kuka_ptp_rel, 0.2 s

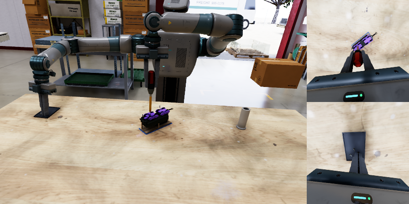R joints 81 84 -86 89 -94 77 -160, 526 -675 17, 14 -4 -99, 25 97 0, 2. L joints 111 0 -93 79 111 -91 -88, 571 -119 228, 1 0 -100, -22 97 0, 30. Torso joints 563. Base. Camera 1369 -67 527, -90 -4 -44, -7 100 4

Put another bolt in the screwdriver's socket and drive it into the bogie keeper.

R: GRIP(3.8)
L: PTP_REL {A1 -0.05, A2 -0.12, A3 -0.02, A4 -0.03, A5 -0.04, A6 0.06, A7 0.07}
L: GRIP(20.3)
